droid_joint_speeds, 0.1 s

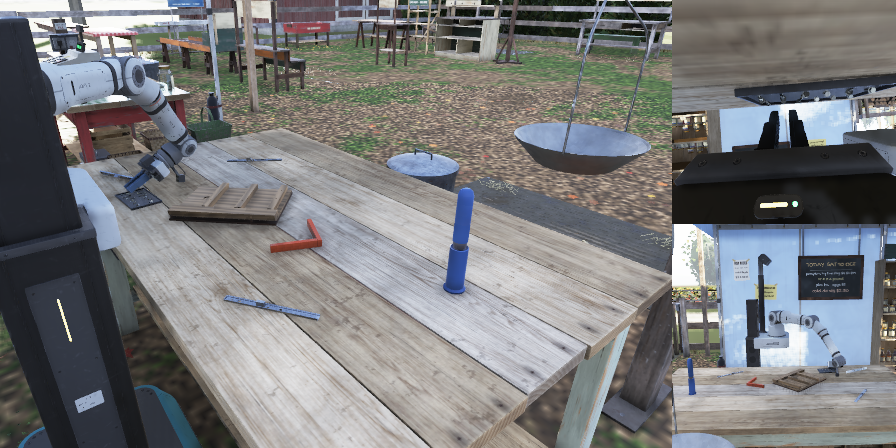R joints 46 85 55 33 96 23, 502 -286 33, -10 88 -46, -99 -11 0, 12. Torso joints 585. Base. Camera -1012 9 578, 73 -53 -44, -59 -81 0

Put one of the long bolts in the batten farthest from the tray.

[0.00, 0.08, -0.07, 0.00, -0.01, -0.01, 0.89, 0.000, 0.000, 0.000, 0.00]
